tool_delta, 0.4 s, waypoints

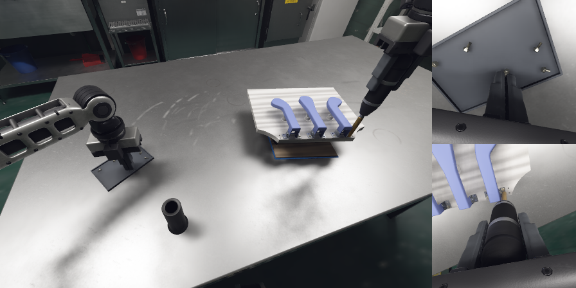R 361 222 375, 1 100 -1, 100 -1 4, 37. L -247 448 324, 0 100 -2, 99 0 17, 1. Base. Head -4 48. Camera 1224, 0 74 67, 100 0 0

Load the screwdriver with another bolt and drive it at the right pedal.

R501500504500501500490 L500500501500500502499 B499500500 E499500
